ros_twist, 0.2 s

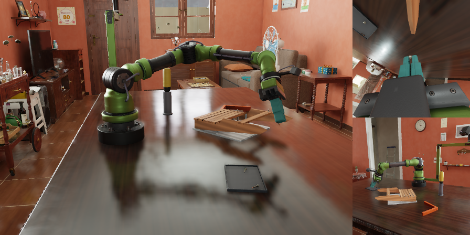R 517 -206 107, 3 -60 -80, 63 64 -45, 6. Camera 73 -1130 382, 11 96 -27, 99 -12 -2

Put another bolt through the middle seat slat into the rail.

twist: {linear: {x: 0.062, y: 0.186, z: 0.023}, angular: {x: 0.31, y: 0.39, z: 0.48}}
gripper: {position: 0.000}
